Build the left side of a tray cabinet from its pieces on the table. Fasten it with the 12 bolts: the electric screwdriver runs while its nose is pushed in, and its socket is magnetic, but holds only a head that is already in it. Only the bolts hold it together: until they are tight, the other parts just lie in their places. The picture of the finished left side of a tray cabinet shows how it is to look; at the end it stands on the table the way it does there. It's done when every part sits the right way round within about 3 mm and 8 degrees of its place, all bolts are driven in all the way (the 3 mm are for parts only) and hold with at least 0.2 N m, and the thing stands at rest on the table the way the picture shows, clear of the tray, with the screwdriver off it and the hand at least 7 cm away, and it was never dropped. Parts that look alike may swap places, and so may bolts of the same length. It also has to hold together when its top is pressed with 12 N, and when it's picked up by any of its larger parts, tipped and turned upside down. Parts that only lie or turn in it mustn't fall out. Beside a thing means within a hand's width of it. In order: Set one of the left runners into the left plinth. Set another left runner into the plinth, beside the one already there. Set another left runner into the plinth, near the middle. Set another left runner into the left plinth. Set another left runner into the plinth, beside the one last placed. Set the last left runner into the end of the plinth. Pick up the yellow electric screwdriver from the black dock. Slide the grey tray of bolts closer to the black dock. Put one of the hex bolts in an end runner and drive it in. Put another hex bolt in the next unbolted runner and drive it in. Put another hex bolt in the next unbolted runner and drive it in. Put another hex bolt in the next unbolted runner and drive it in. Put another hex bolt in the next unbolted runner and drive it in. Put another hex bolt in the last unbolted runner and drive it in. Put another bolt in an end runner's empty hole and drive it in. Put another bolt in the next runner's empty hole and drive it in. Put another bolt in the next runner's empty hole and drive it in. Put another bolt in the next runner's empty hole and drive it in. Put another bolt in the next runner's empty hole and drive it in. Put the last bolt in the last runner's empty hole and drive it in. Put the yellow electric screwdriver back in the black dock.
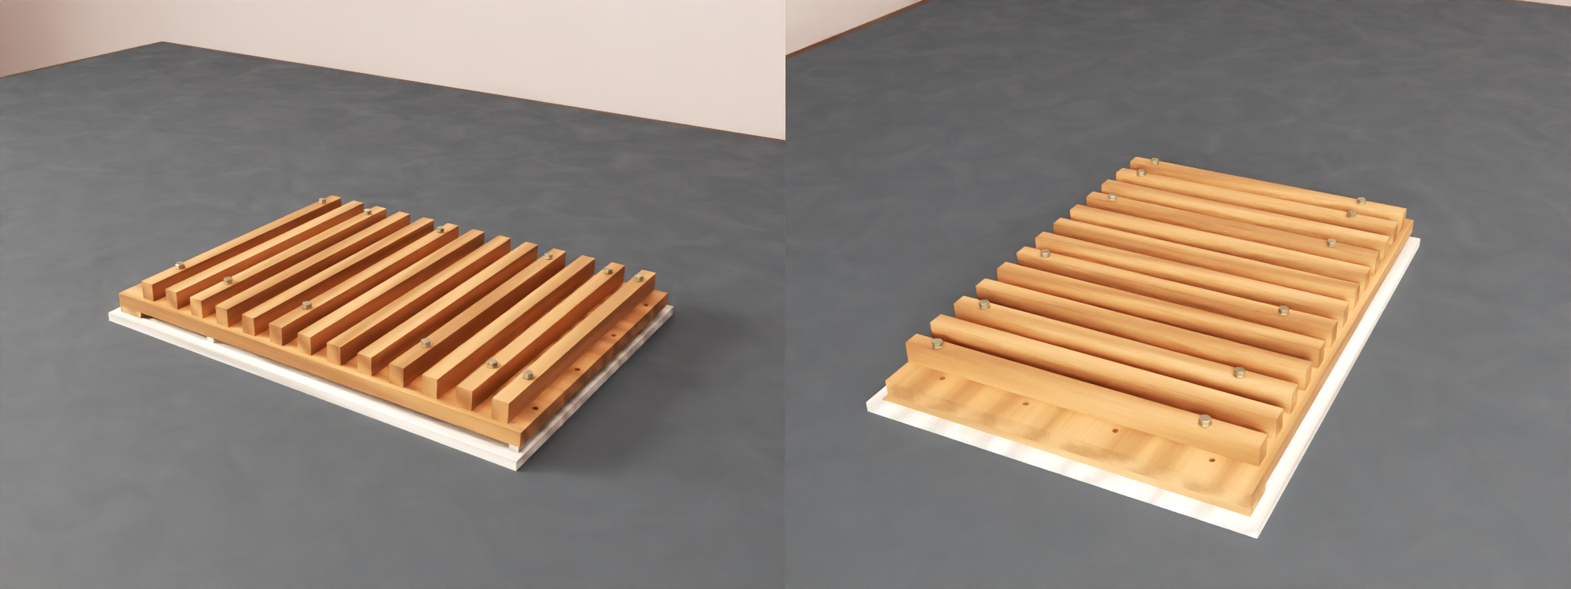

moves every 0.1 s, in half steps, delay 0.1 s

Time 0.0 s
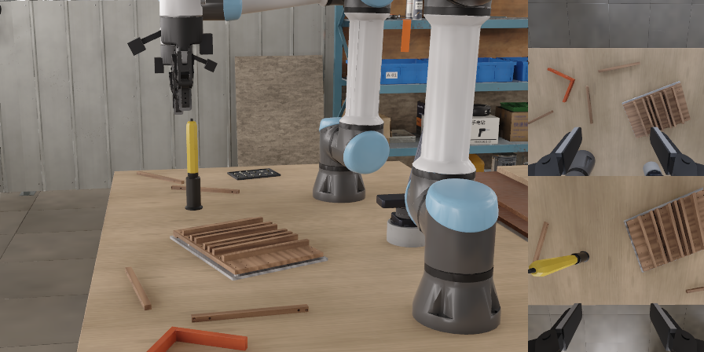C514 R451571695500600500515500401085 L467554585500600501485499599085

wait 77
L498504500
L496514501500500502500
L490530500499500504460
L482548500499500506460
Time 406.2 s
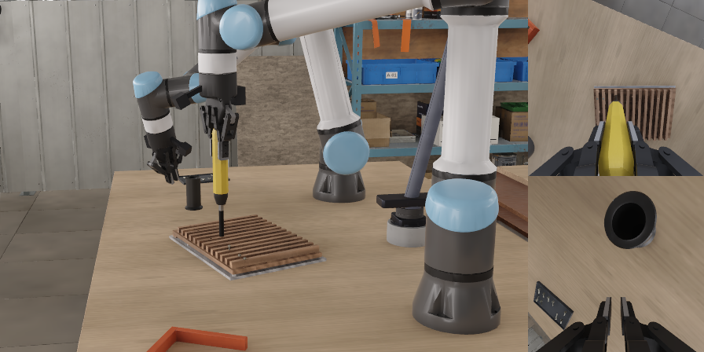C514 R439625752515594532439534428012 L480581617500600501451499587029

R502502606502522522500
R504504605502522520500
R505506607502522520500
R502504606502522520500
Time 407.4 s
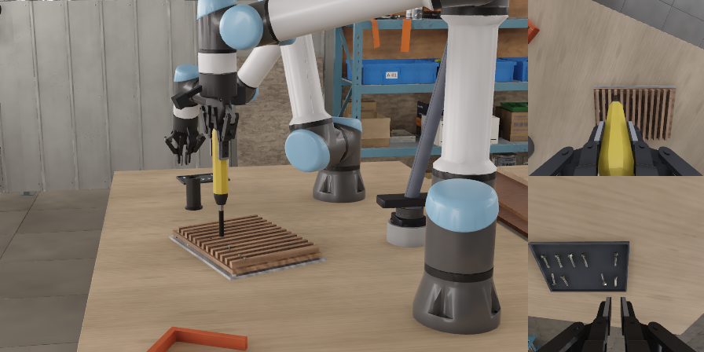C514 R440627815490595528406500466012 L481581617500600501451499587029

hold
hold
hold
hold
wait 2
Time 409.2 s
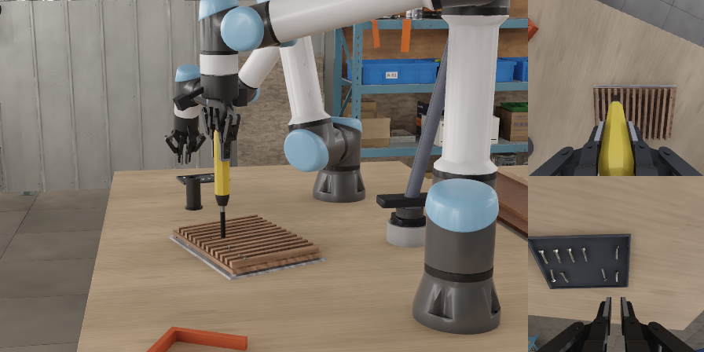C514 R440627817489595529406500467012 L481582618500600501451499587029

L507506503
L507506503
L507506505
L507506505
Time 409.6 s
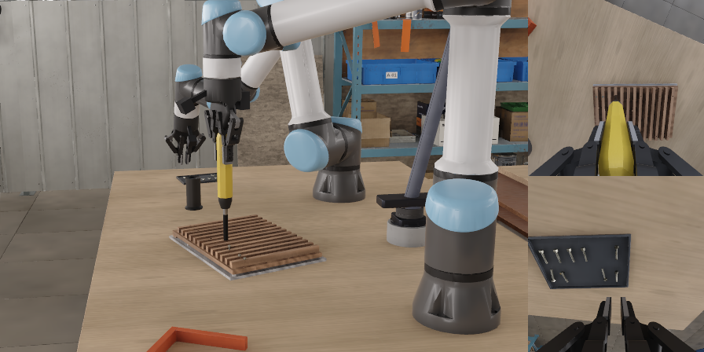C514 R440627817489595529406500467012 L483584619500600501451499587029

L507506505
L505506503
L502506502
L500504500
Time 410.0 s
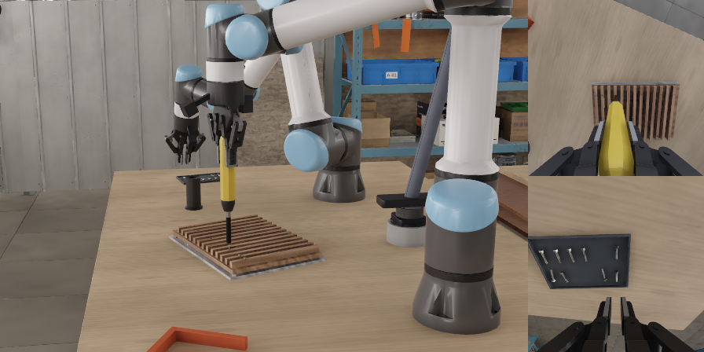C514 R440627817489595529406500467012 L484586620500600501451499587029

L500502500
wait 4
L500498500
L500500500
L500502500
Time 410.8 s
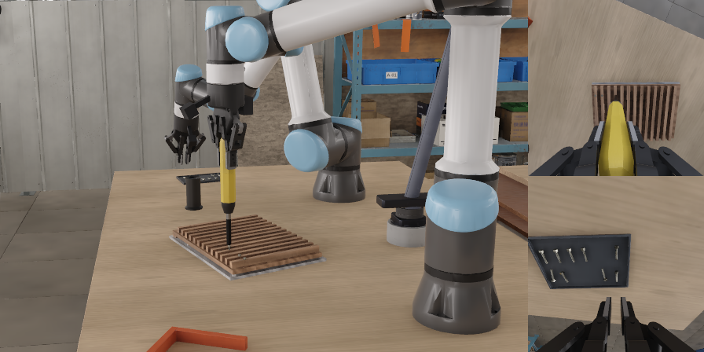C514 R440627817489595529406500467012 L484587620500600501451499587029

L500504500
L500504500
hold
hold
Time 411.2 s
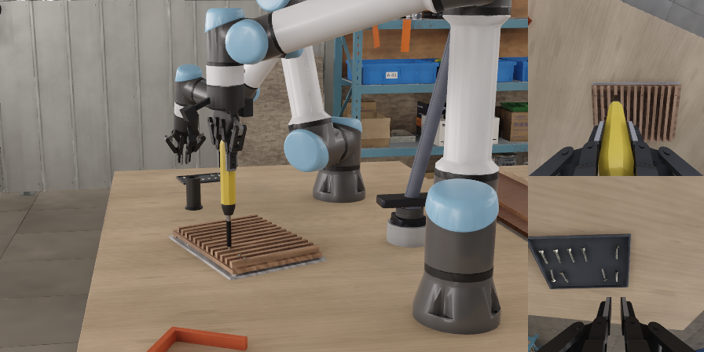C514 R440627817489595529406500467012 L484588620500600501451499587029

L500502500
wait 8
L500504500
hold
L500504500
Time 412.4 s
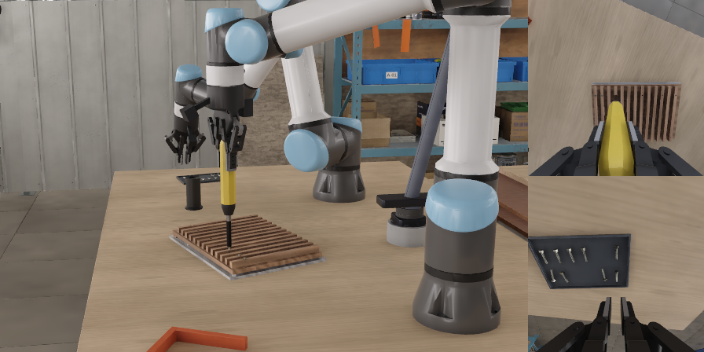C514 R440627817489595529406500467012 L484588620500600501451499587029

L500504500
L500506500
hold
hold
hold
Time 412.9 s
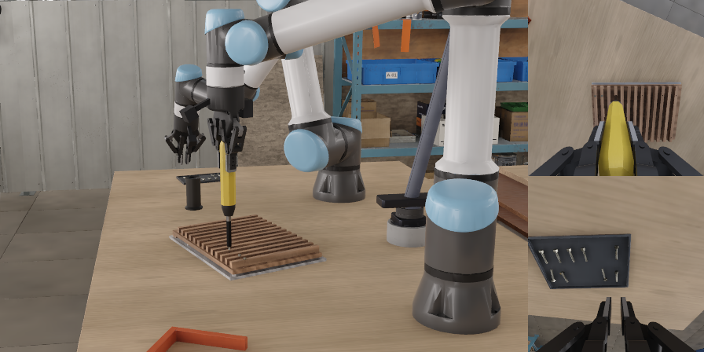C514 R440627817489595529406500467012 L484588620500600501451499587029

hold
L500506500
hold
hold
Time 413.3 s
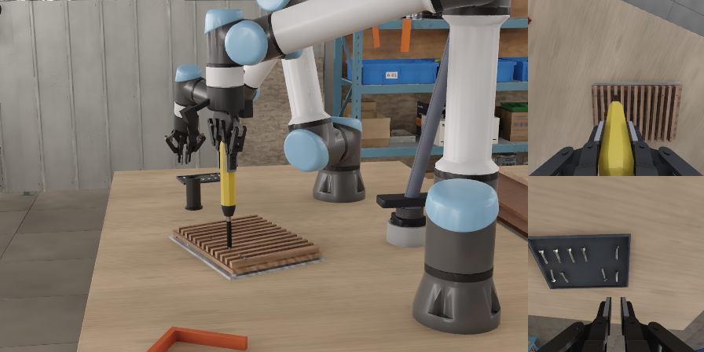C514 R440627817489595529406500467012 L484588620500600501451500587029

hold
hold
hold
hold
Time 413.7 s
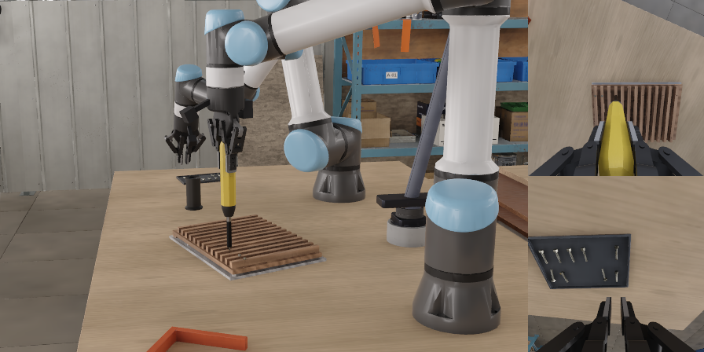C514 R440627817489595529406500467012 L484588620500600501451500587029

hold
hold
hold
hold
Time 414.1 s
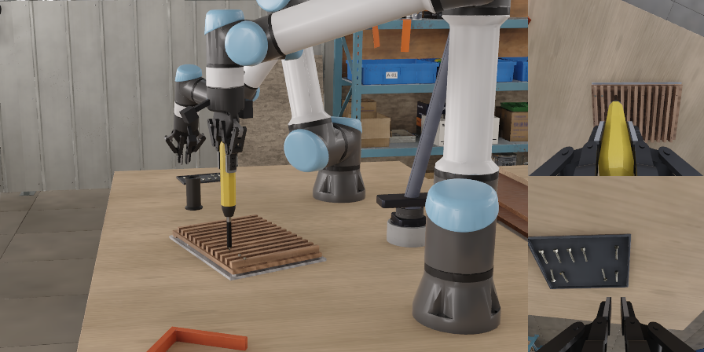C514 R440627817489595529406500467012 L484588620500600501451500587029

hold
hold
hold
L500506500
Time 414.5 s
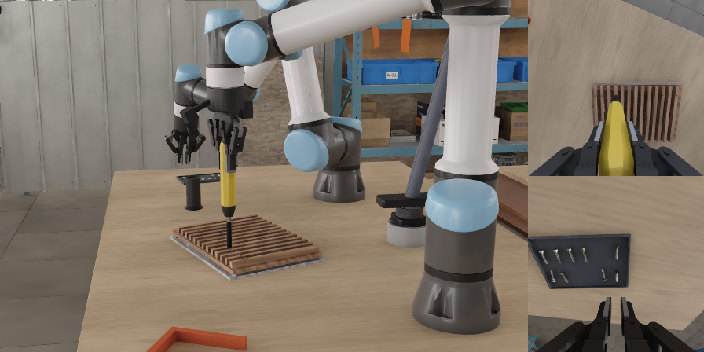C514 R440627817489595529406500467012 L484588620500600501451500587029

hold
hold
hold
hold
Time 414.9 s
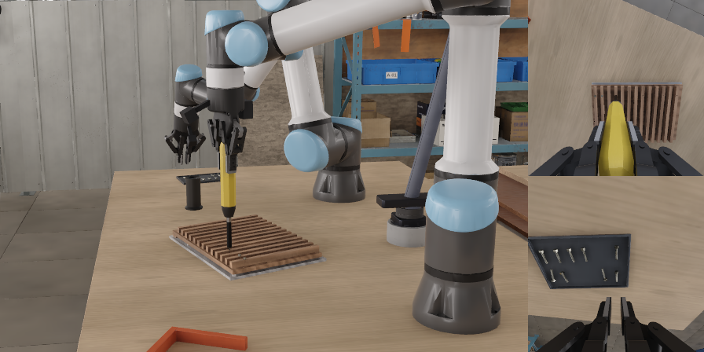C514 R440627817489595529406500467012 L484589620500600501451500587029

hold
hold
hold
L500506500
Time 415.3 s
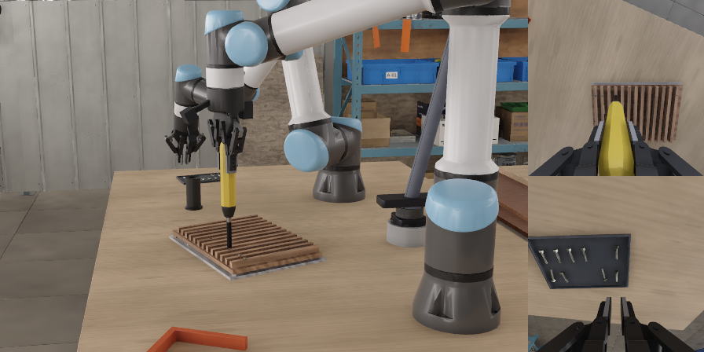C514 R440627817489595529406500467012 L484589620500600501451500587029

hold
hold
hold
hold
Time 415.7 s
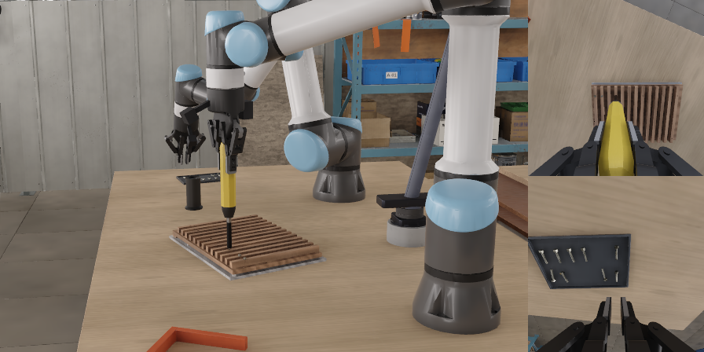C514 R440627817489595529406500467012 L484589620500600501451500587029

hold
hold
L500506500
hold
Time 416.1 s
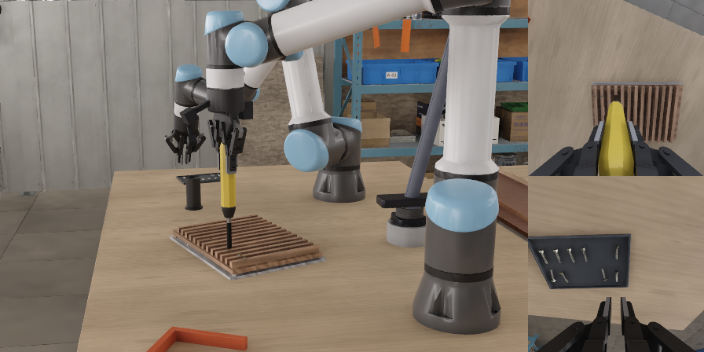C514 R440627817489595529406500467012 L484589620500600501451500587029

hold
hold
hold
hold
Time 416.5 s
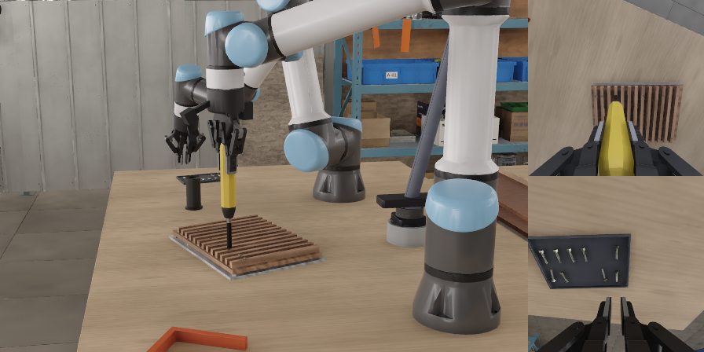C514 R440627817489595529406500467012 L484589620500600501451500587029

L500506500
hold
hold
hold
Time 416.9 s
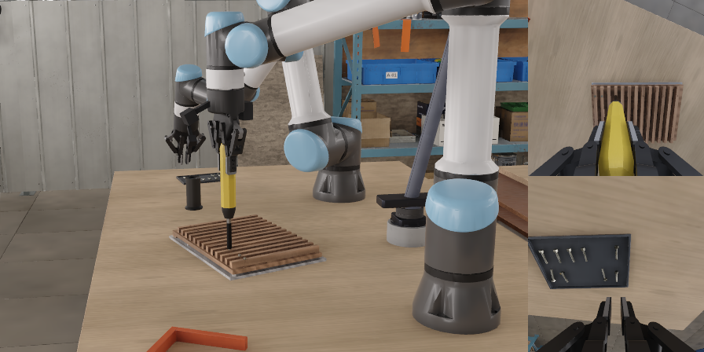C514 R440627817489595529406500467012 L484589620500600501451500587029

hold
L500506500
hold
hold
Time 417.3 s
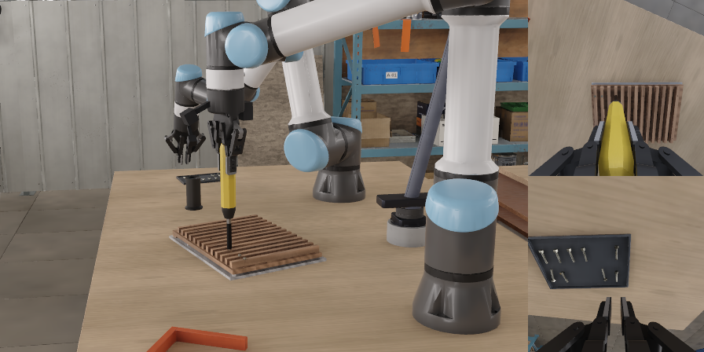C514 R440627817489595529406500467012 L484589620500600501451500587029

hold
hold
L500506500
hold
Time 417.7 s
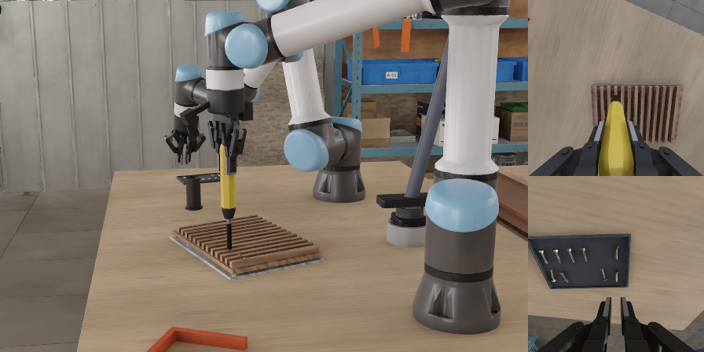C514 R440627817489595529406500467012 L484590620500600501451500587029

hold
hold
hold
hold
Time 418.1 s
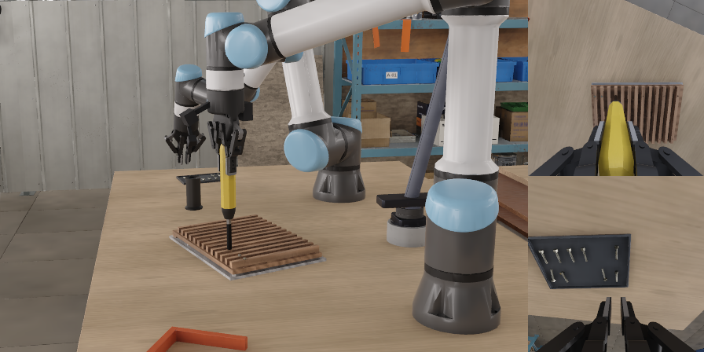C514 R440627817489595529406500467012 L484590620500600501451500587029

L500506500
hold
hold
hold
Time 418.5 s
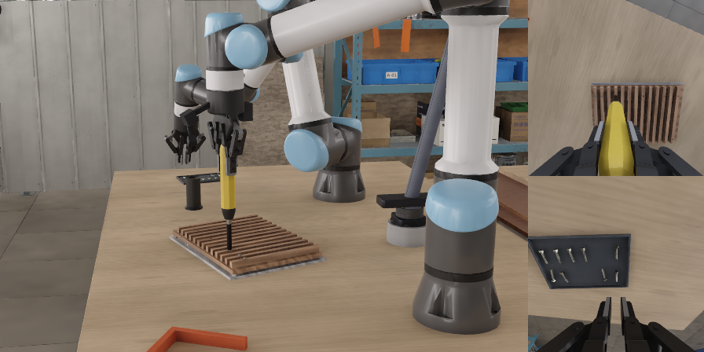C514 R440627817489595529406500467012 L484590620500600501451500587029

hold
hold
L500506500
hold
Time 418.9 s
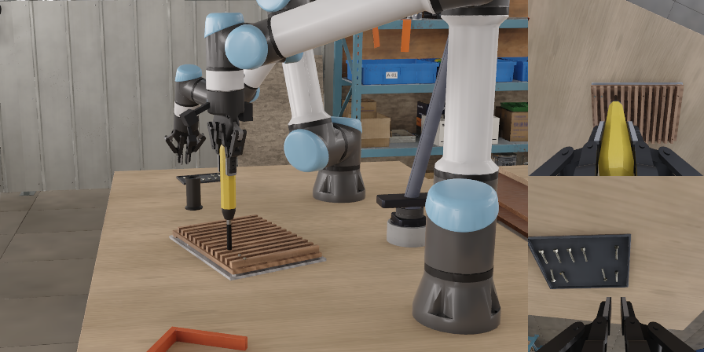C514 R440627817489595529406500467012 L484590620500600501450500587029

hold
hold
hold
hold
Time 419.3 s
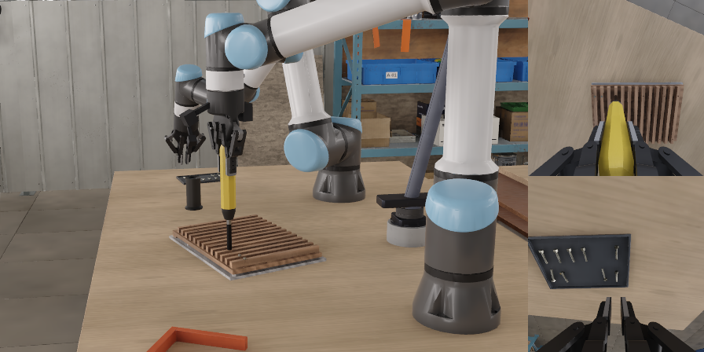C514 R440627817489595529406500467012 L484590620500600501451500587029

L500506500
hold
hold
hold
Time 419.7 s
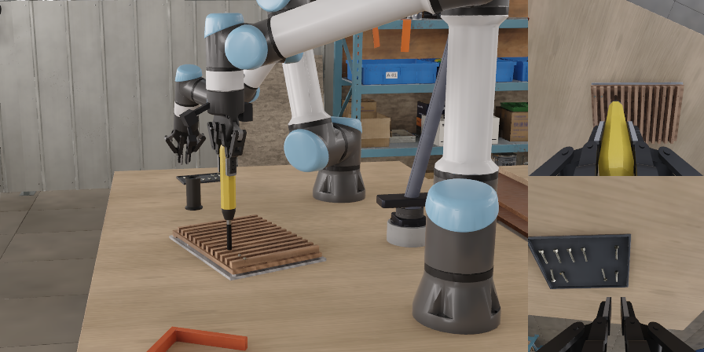C514 R440627817489595529406500467012 L484590620500600501451500587029

hold
hold
hold
hold
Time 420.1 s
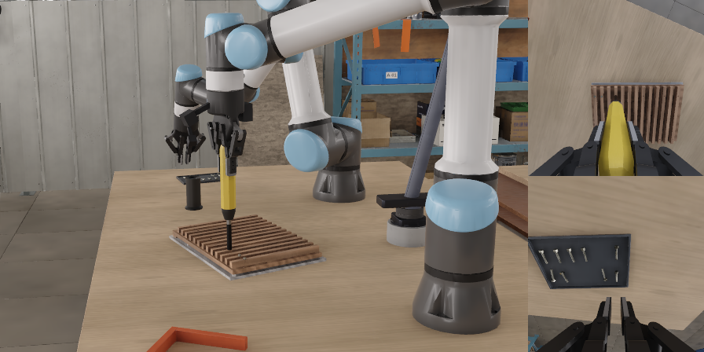C514 R440627817489595529406500467012 L484590620500600501451500587029

hold
hold
hold
hold
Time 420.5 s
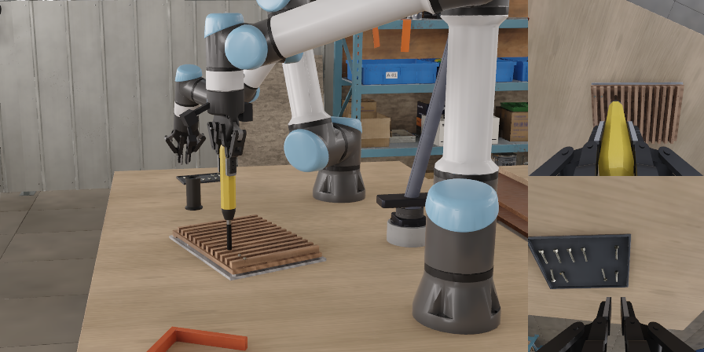C514 R440627817489595529406500467012 L484590620500600501451500587029

hold
hold
hold
hold
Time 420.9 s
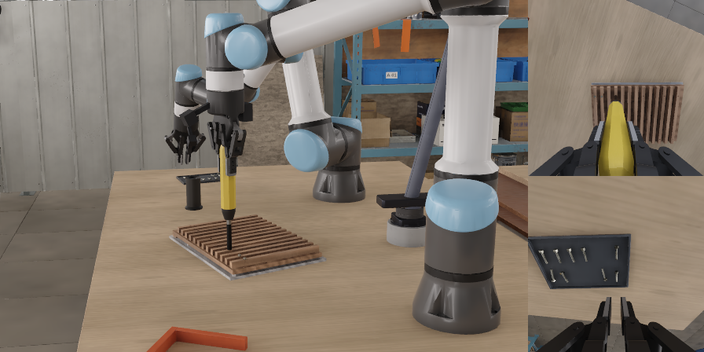C514 R440627817489595529406500467012 L484590620500600501451500587029

hold
hold
hold
hold
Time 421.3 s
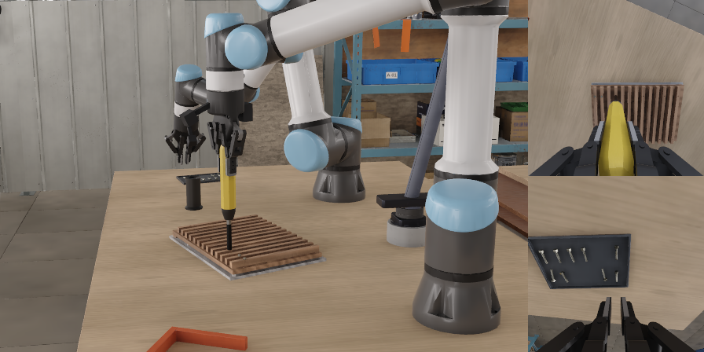C514 R440627817489595529406500467012 L484590620500600501451500587029

hold
hold
hold
hold
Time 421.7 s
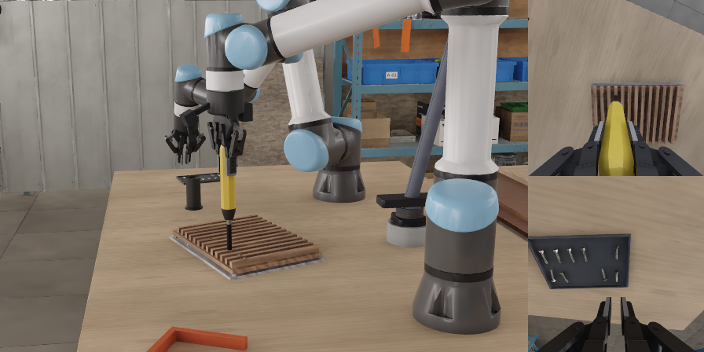C514 R440627817489595529406500467012 L484590620500600501451500587029

hold
hold
hold
L500504500
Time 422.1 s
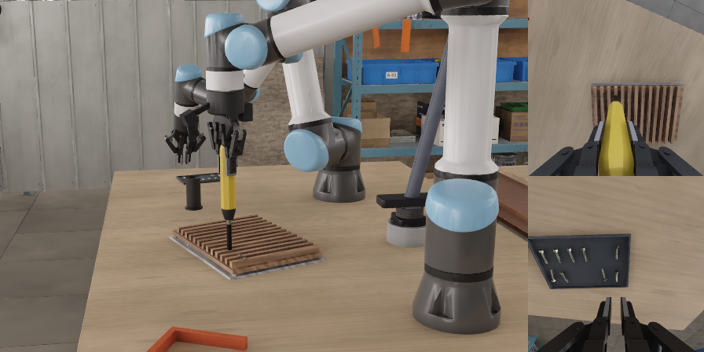C514 R440627817489595529406500467012 L484590620500600501451500587029

R503500493503502504500 L500486500
R505502485507502507503 L502464500
R509508472514500511500 L502458500
R515514460524502518494 L502466500
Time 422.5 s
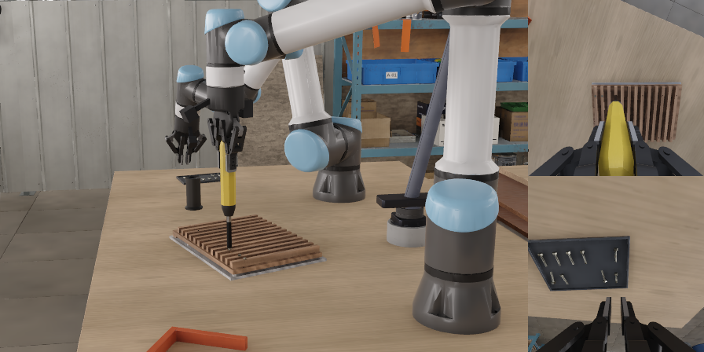C514 R441627815487594531405498468016 L484587620500600501451499587029

R517520454527502523500 L507478497
R517522454527502523500 L516482489
R515522460522502520500 L532474477
R509520472517502513500 L546466466
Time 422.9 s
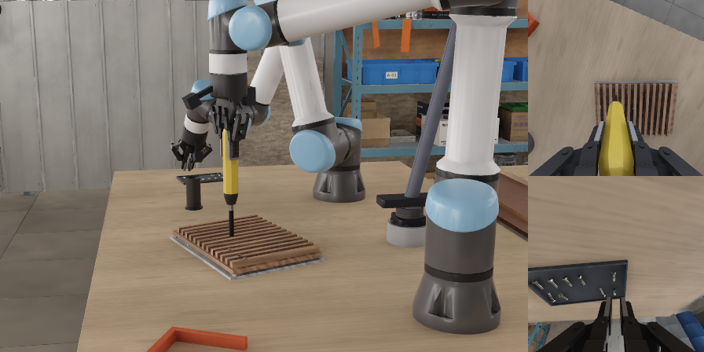C514 R444631806474584548406489468010 L486581619500600501451499587029

R505518485510500508500 L557460460
R501514496 L561460458
R500508502 L550468466498498500500
R500504500 L535478479
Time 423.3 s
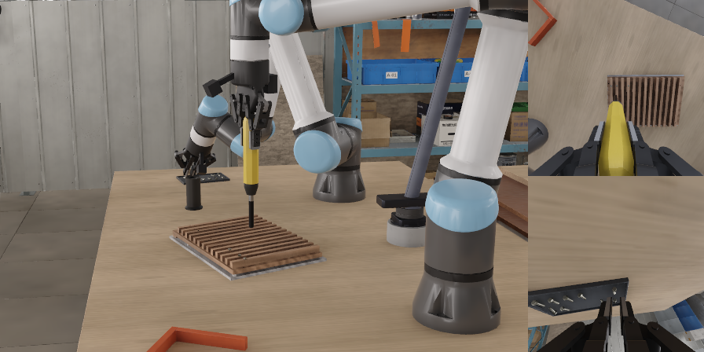C514 R445634802469578554407485467010 L498574610499600501451498587029

L518490488
hold
hold
L500496500
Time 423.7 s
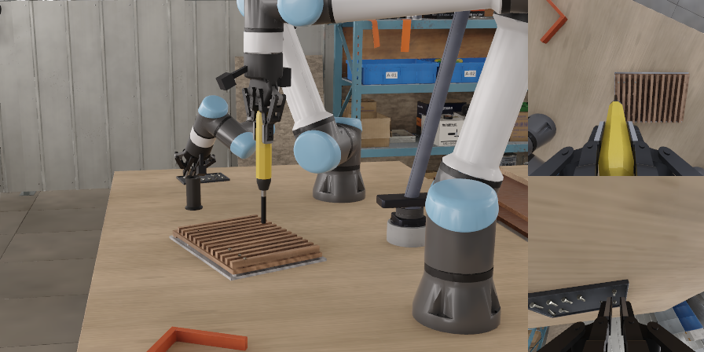C514 R445635802469578554407485467010 L503571607499600501450499587029

hold
L500498500
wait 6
R500500502
R501500504
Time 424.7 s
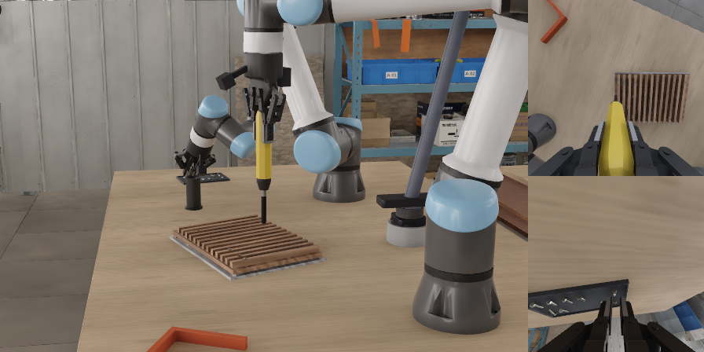C514 R445635802469578554407485467010 L503571607499600500450499587029

R501500504
hold
hold
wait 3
R498500498
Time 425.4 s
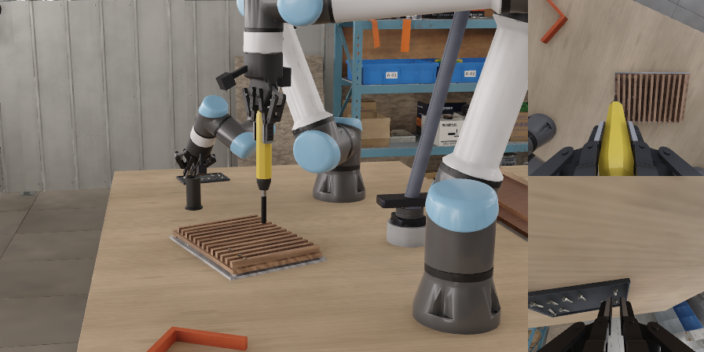C514 R445635803469578554407485467010 L503571607499600500450499587029

hold
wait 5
R500502500
R500504500
R500508500
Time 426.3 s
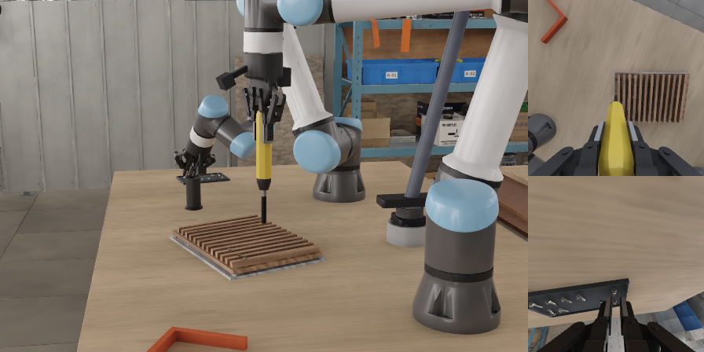C514 R445635802469578554407485467010 L503571607499600500450499587029

R502508500
R502506500
R500504502500496500500
R502502502500490498500
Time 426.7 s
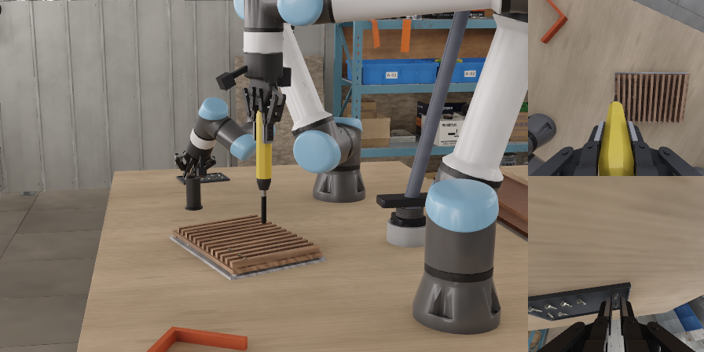C514 R445636802469578554407485467010 L503571607499600500450499587029

R504500501500486498500
R505500503502484498500
R503500504503486495500
R500500500506492489500
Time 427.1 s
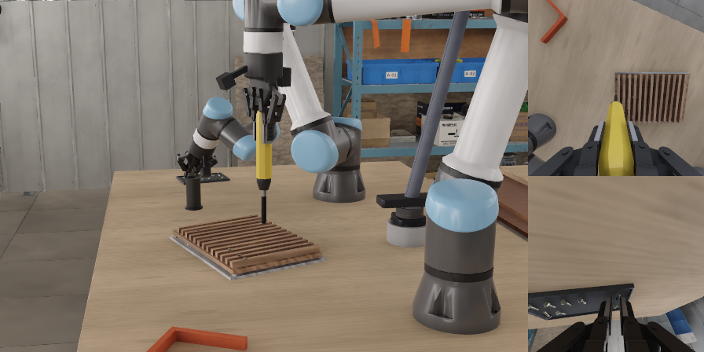C514 R446636803465578552410487459010 L503571607499600500450499587029

R500500500507496484500
R498500498508498486500
R498498498506500491500
hold
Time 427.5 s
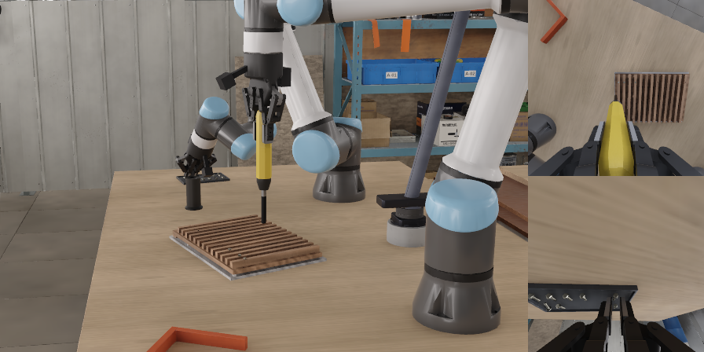C514 R446636803470579554411497454010 L503571607499600500450499587029

R500498500500500498500
hold
hold
hold
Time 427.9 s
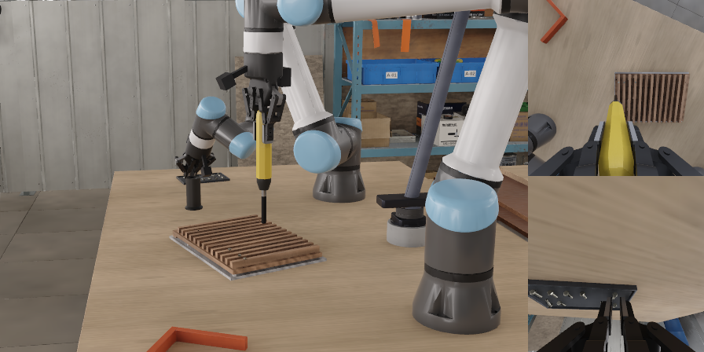C514 R446636803472579555411500454010 L503571607499600500450499587029

R500502500
R500506500
R500508500
R500506500
R500506500
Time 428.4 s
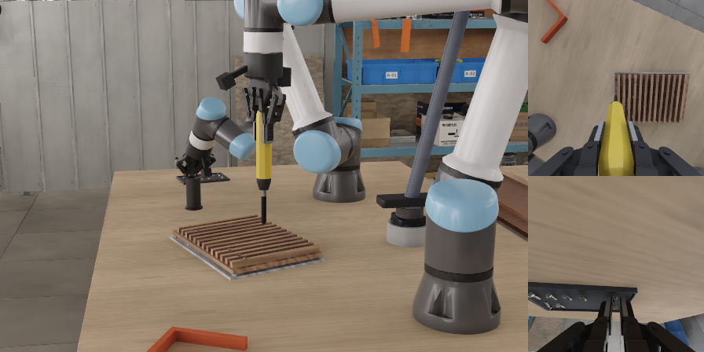C514 R446637803472579555411500454010 L503571607499600500450499587029

R500508500
hold
hold
hold
hold
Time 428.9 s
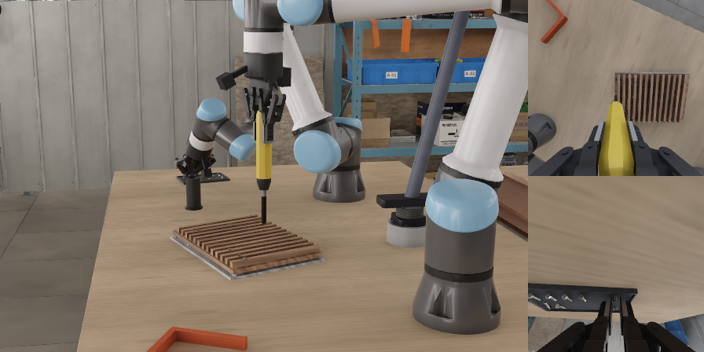C514 R446637803471578555411500454010 L503571607499600500450499587029

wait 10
R500504500
R500502500
R502500498
R501498496
hold
hold
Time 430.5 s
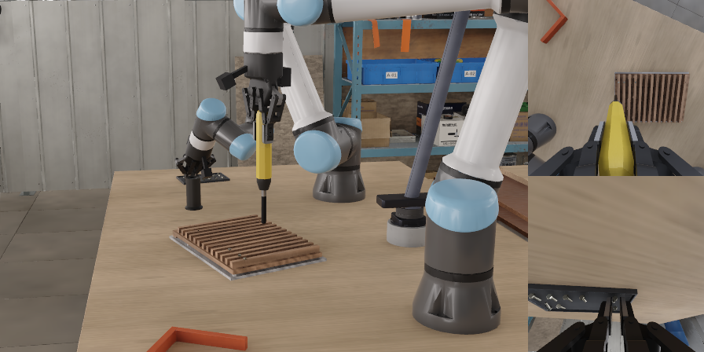C514 R446637802472579555411500454010 L503571607499600500450499587029

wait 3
R500502500
R500504500
R500506500
R500508500
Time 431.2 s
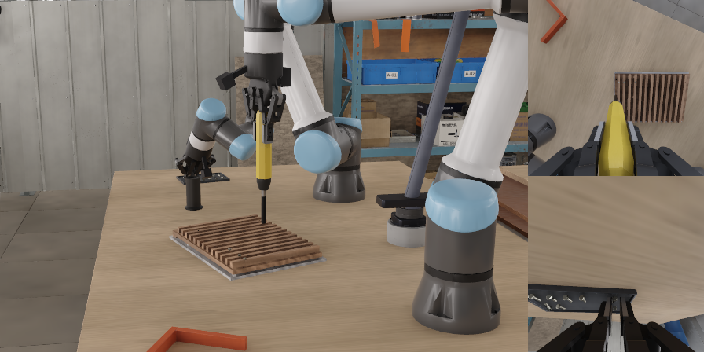C514 R446637802472579555411500454010 L503571607499600500450499587029

hold
hold
hold
R500506500
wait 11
R500506500500500500495
R500506500500500500495
